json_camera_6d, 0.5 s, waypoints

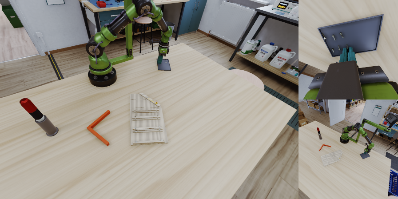R 78 -290 1029, -16 66 73, 4 75 -66, 6. Camera 584, 8 -66 -74
{"arm": {"position": [0.078, -0.290, 1.029], "rotation": [0.986, 0.077, 0.148, 0.042, 0.747, -0.663], "gripper": 0.006}}

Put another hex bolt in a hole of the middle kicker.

{"arm": {"position": [0.079, -0.299, 1.011], "rotation": [0.986, 0.075, 0.147, 0.042, 0.749, -0.662], "gripper": 0.000}}
